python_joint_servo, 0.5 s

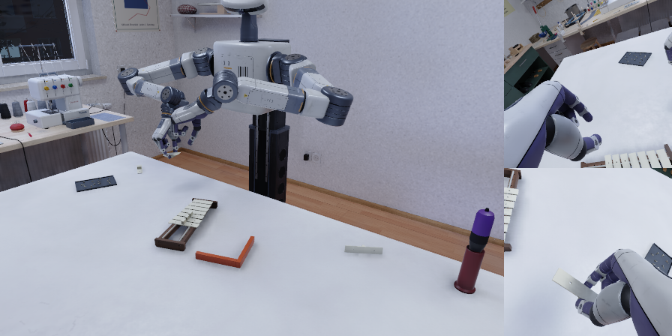R joints 66 54 -90 138 40 -79 102, 385 -121 134, -18 26 -95, 96 -15 -22, 4, tips 16 34 124, 16 62 125, 6 45 63, -11 43 56, -22 42 51. L joints 72 52 -66 102 99 -58 -11, 547 129 282, -5 -22 -97, -54 83 -16, 11, tips 15 -29 125, 15 -65 125, 6 -43 74, -10 -40 66, -22 -39 60. Torso joints 708. Base. Camera 1266 907 617, -75 -54 -38, -59 81 1
right.servo_j([1.150, 0.941, -1.571, 2.409, 0.706, -1.371, 1.788])
right.gripper.move(0.004)
right.move_thumb(0.016, 0.034, 0.124)
right.move_index(0.016, 0.062, 0.125)
right.move_middle(0.006, 0.045, 0.063)
right.move_ring(-0.011, 0.043, 0.056)
right.move_little(-0.022, 0.042, 0.051)
left.servo_j([1.262, 0.910, -1.147, 1.785, 1.728, -1.013, -0.193])
left.gripper.move(0.011)
left.move_thumb(0.015, -0.029, 0.125)
left.move_index(0.015, -0.065, 0.125)
left.move_middle(0.006, -0.043, 0.074)
left.move_ring(-0.010, -0.040, 0.066)
left.move_little(-0.022, -0.039, 0.060)
torso.move(0.708)
base.move(0.000, 0.000, 0.000)

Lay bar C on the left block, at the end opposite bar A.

right.servo_j([1.197, 0.968, -1.403, 2.344, 1.054, -1.227, 1.874])
right.gripper.move(0.000)
right.move_thumb(0.016, 0.045, 0.121)
right.move_index(0.018, 0.051, 0.121)
right.move_little(-0.021, 0.041, 0.051)
left.servo_j([1.013, 0.994, -1.017, 1.837, 1.984, -0.766, -0.314])
left.gripper.move(0.012)
left.move_thumb(0.015, -0.028, 0.125)
torso.move(0.710)
